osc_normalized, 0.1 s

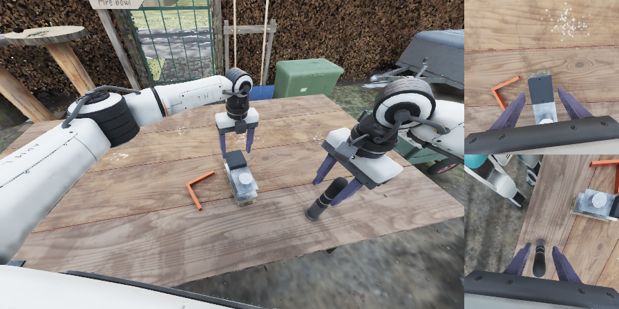R 407 -208 204, 0 0 -100, 87 50 0, 56. L 563 63 154, 0 0 -100, 44 -90 0, 86. Base. Head 9 47. Camera 149 13 587, 67 11 -73, 16 -99 0

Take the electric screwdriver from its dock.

[0.029, -0.058, -0.036, 0.000, 0.000, 0.000, 0.22, 0.000, 0.000, 0.000, 0.000, 0.000, 0.000, -0.34, 0.000, 0.000, 0.000, 0.000, 0.000]
